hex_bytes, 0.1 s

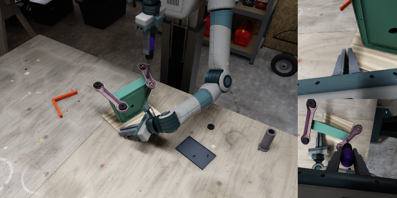R 5 628 935, -2 100 3, 59 -1 80, 33. L -114 954 765, -76 59 28, 36 2 93, 8. Base. Camera 976, 0 70 72, 100 0 0

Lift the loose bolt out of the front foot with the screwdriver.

800800800800800800D1F800800800800800800EDF800800800
